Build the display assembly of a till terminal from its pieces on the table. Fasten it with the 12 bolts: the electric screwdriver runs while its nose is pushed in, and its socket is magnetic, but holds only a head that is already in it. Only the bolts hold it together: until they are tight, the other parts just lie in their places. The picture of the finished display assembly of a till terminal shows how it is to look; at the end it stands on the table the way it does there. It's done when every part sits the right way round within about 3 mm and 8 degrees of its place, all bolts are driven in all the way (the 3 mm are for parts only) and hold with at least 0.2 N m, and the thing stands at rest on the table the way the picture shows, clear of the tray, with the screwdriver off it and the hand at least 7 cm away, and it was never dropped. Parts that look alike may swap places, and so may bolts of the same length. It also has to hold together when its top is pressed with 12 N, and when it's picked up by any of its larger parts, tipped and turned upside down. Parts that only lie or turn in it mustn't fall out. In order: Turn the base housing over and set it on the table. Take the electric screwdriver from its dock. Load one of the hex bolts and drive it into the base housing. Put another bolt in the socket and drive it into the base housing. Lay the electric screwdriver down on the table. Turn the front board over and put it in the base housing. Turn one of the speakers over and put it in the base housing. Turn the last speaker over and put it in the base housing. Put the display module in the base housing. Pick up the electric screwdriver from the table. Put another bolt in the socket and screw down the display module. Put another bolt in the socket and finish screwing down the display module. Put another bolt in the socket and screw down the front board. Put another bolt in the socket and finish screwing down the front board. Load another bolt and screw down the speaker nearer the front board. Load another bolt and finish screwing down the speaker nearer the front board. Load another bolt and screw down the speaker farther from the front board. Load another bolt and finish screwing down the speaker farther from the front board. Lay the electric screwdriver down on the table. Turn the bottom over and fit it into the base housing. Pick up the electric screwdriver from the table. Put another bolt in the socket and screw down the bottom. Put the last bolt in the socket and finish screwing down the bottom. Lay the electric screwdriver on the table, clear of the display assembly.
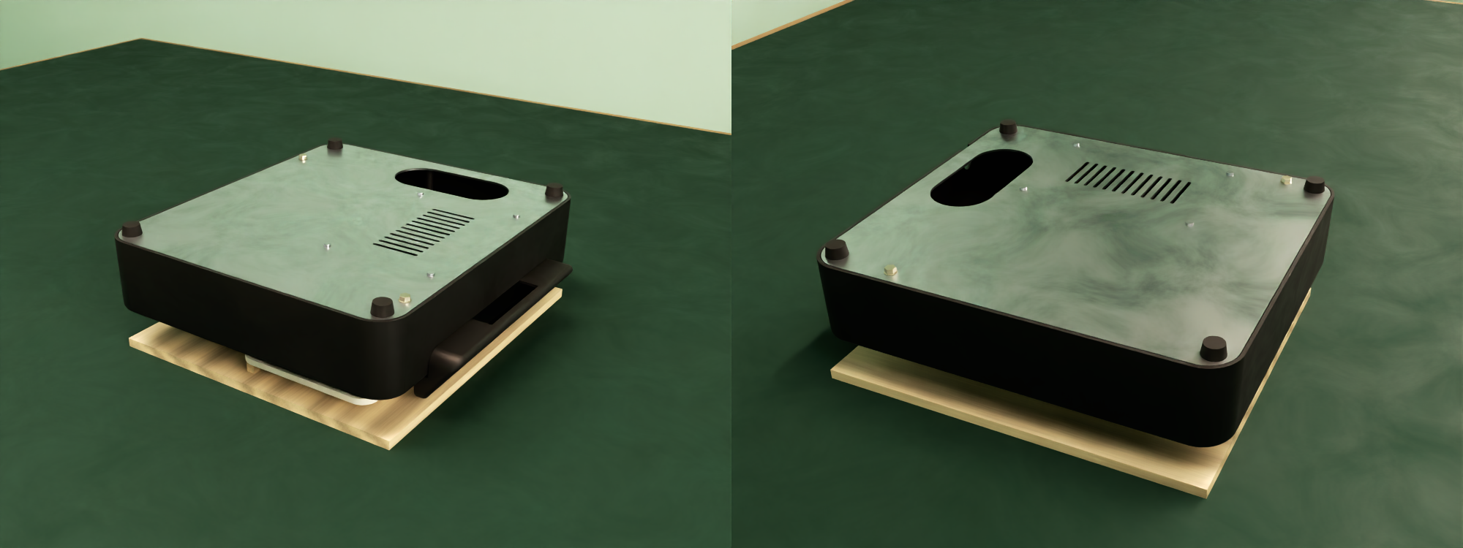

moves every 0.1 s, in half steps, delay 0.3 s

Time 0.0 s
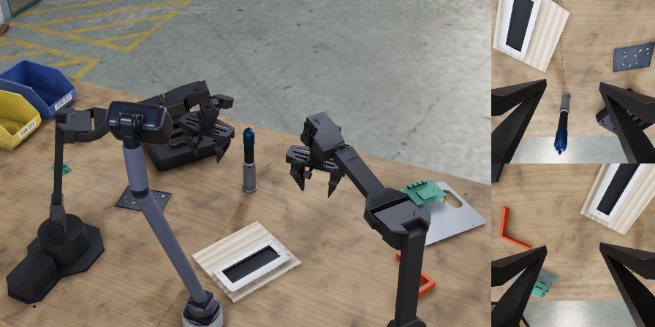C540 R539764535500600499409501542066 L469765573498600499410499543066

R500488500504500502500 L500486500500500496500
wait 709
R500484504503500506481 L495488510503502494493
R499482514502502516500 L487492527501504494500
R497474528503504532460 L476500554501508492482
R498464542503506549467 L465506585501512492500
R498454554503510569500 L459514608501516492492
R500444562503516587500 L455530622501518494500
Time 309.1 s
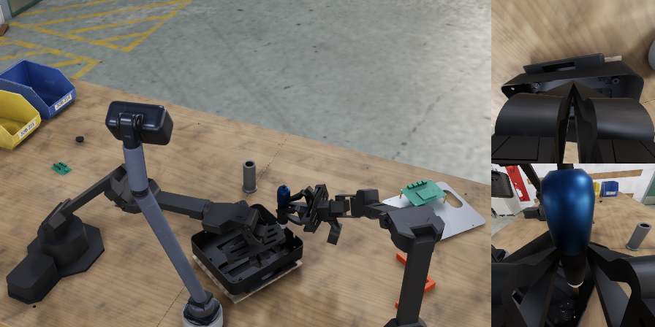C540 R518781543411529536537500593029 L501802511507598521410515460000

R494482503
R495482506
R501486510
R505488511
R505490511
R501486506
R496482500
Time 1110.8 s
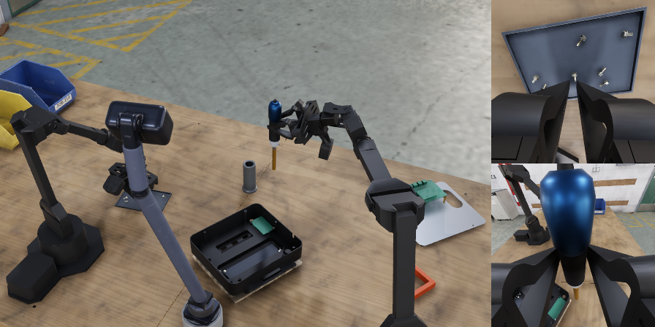C540 R513739577410529533534499594029 L412823594500600496592499461008

L504512502502476500500
R501458488 L504510502500482500500
L502510502500490500500
L502510502
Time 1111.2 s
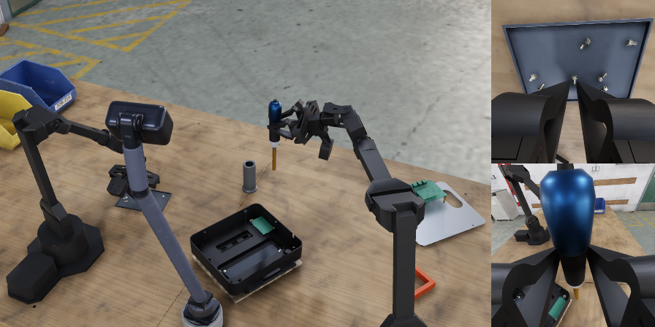C540 R513739577410529533534500594029 L413824594500600497596500473008

hold
hold
hold
hold
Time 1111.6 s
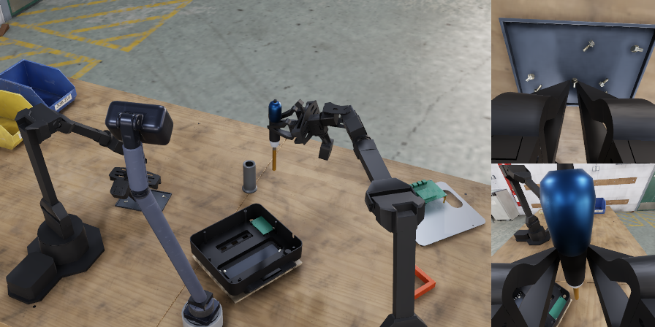C540 R513739577410529533534500594029 L413826595499600497598500478008

hold
hold
hold
hold
hold
L500502500500498500492
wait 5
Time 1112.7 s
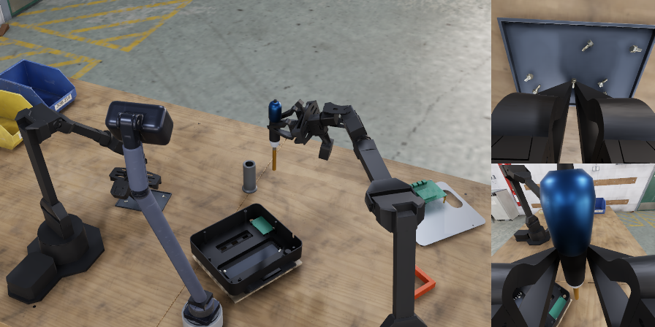C540 R513739577410529533534500594029 L413826594500600497598500478002

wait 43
L502490502502498498500
L507464507502498496500
L517438506501490494500
L533420507495476491500
L550416503489456489500
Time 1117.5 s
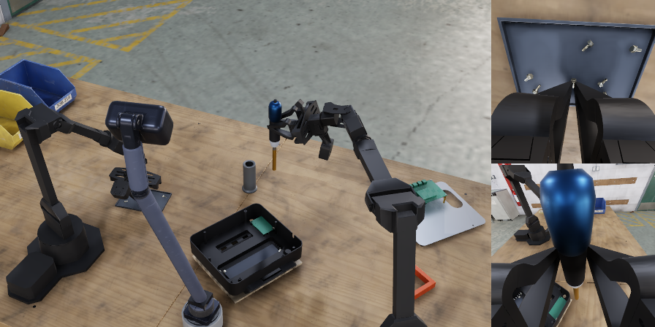C540 R513739577410529533534500594029 L413826594500600497598500479002

L563418494479436486500
L575416490471420485500
L588410487465406486500
L594408485459398490500
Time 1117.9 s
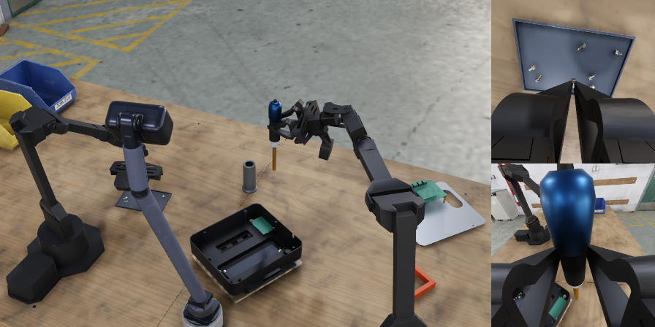C540 R513739577410529533534500594029 L416818594501600493600498490002

L596412486452396493500
L598418486448398497500
L600422488444400498500
L600426488441402502500
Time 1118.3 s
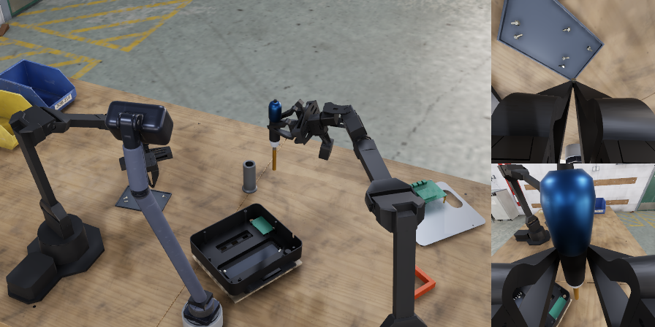C540 R513739577410529533534500594029 L428805591514597478591496542002

L600428488437406504500
L600432486435408507500
L600436486431412509500
L600442486427414511500
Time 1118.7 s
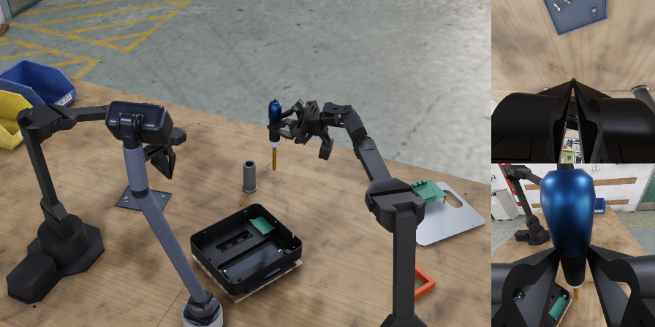C540 R513739577410529533534500594029 L442794589531588463550518585002

L600448488422418512500
L600454490420420514500
L600460490416424516500
L600464490414428517500
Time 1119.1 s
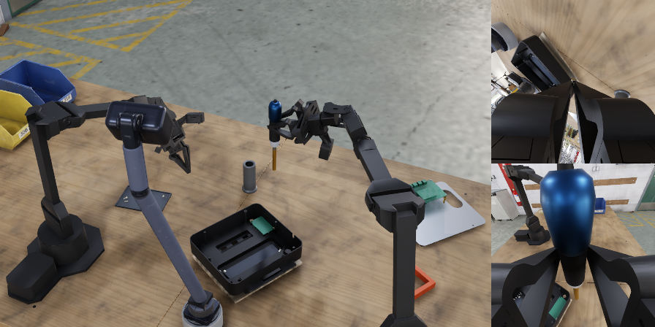C540 R513739577410529533534500594029 L457786586547574452499555583002

L600468490410432517500
L598472490408436519500
L598478490404440518500
L597482492400444518500
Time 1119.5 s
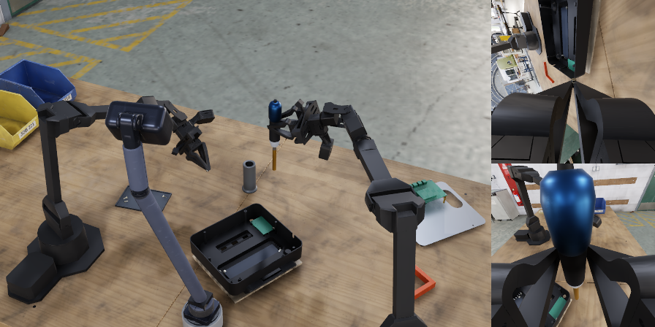C540 R513739577410529533534500594029 L472782584563556445460583539002

L597486492398448518500
L597490494396452517500
L597496496394458515500
L593500497398462514500
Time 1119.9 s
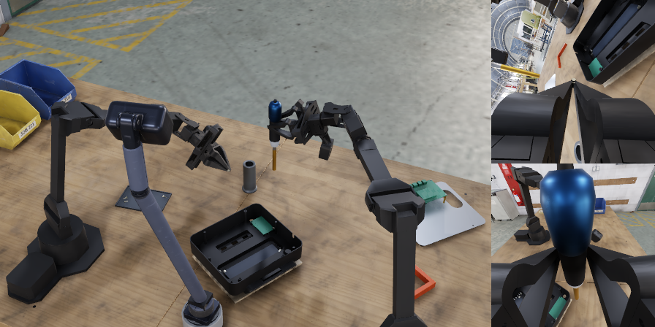C540 R513739577410529533534500594029 L486781581576535445444579474002

L585502499406468511500
L572500499419474508500
L560496500435480505500
L548484501454484501500
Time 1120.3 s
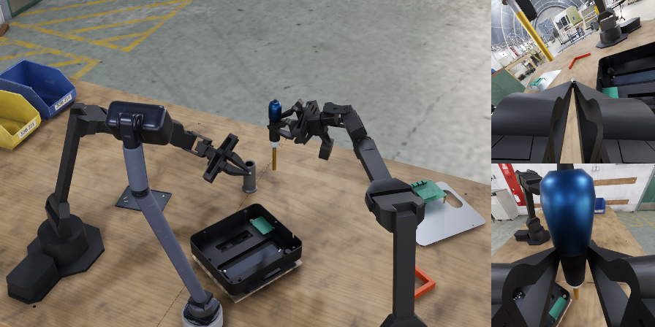C540 R513739577410529533534500594029 L500783580586514451449538423002

L538468500472490495500
L530446497489494491500
L521426496
L513420495
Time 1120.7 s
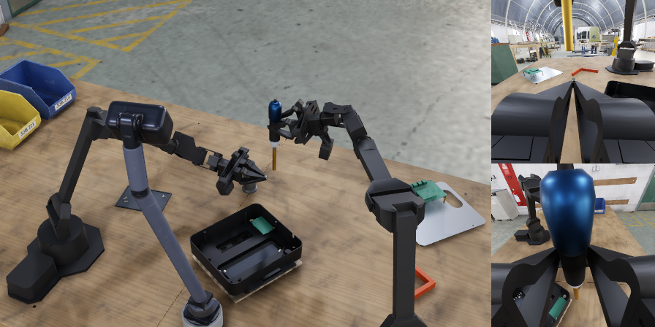C540 R513739577410529533534500594029 L510786579591502459459499409002

L506424497
hold
L502442498
hold
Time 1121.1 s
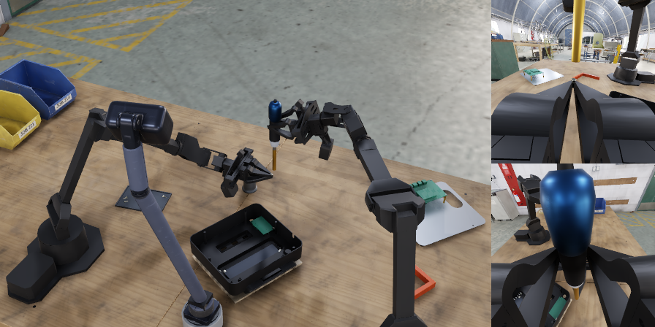C540 R513739577410529533534500594029 L514783578592500461461493408002

hold
hold
hold
hold
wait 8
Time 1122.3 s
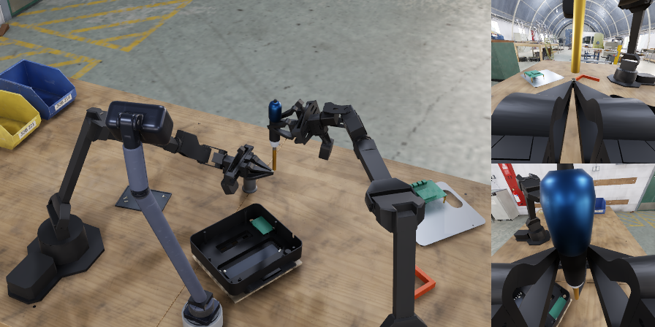C540 R513738577410529533534500594029 L514780578592500461461493408002

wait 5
L502446496
L505444494
L505442490
L507440489
L505436490
L505434494
L504434496
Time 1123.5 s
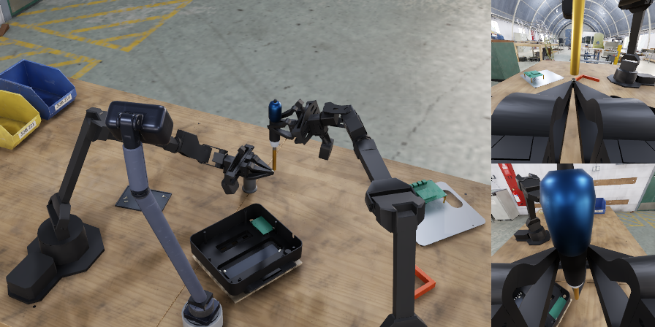C540 R513738577410529533534500594029 L514779577592500461461493408002

L504434498
L505432494
L505430492
L505430492505502488500
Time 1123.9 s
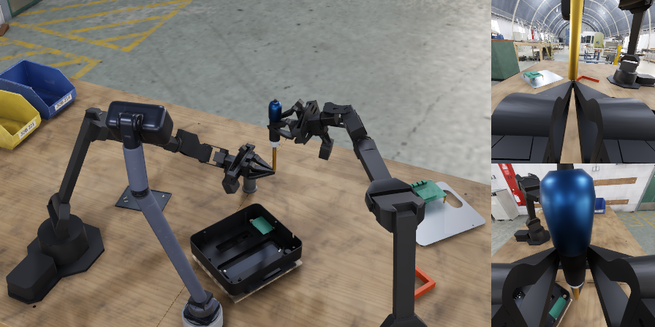C540 R513738577410529533534500594029 L515778577592501461461493408002

L505428490505502490500
L503428492507502495500
L501430494510502499500
L499430494512502501500
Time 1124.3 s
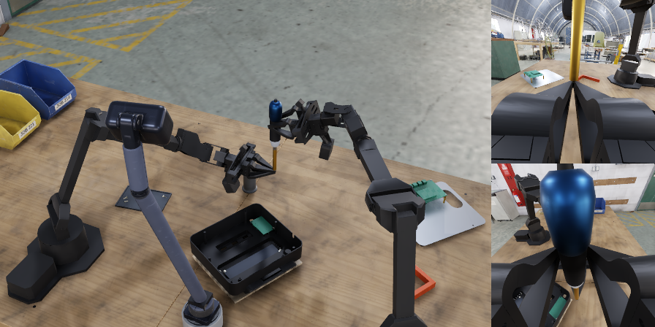C540 R513738577410529533535501594029 L515778577592502461462492408002

L498430496512502499500
L498430496511500495500
L500430496509500491500
hold
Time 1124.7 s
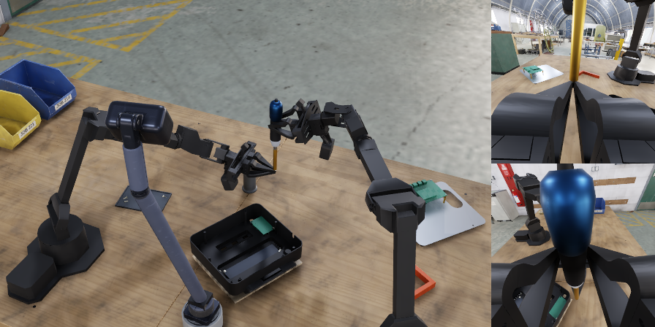C540 R514738577410529533535501594029 L515778577592509461461491408002

hold
hold
hold
hold
